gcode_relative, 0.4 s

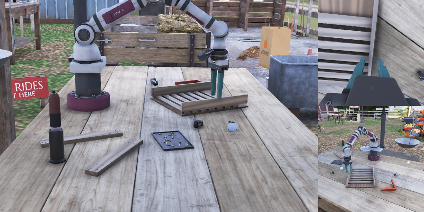R 505 -45 72, 0 0 -100, 45 -89 0, 30. Camera 271 -1607 475, 1 96 -28, 100 0 2

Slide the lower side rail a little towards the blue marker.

G91 G1 X-0.4 Y0.4 Z-23.6
